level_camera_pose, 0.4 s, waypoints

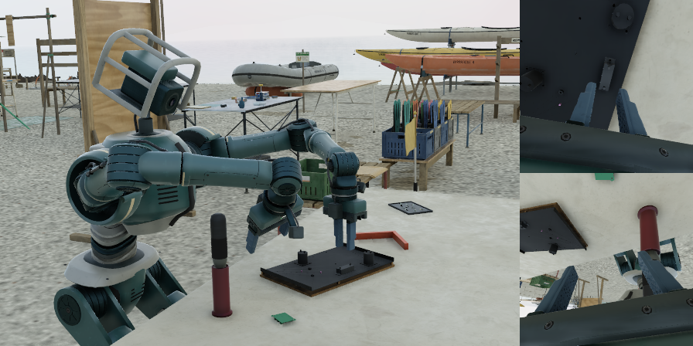R 5 431 1380, -19 78 59, -79 24 -56, 82. L 204 527 1624, 1 100 1, 64 0 -77, 29. Base. Camera 1379, -1 20 98, 100 3 0
R501608595481578559421524444082 L551632656501600501564500423029 B500500500

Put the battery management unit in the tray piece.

R488614583485587547484545412082
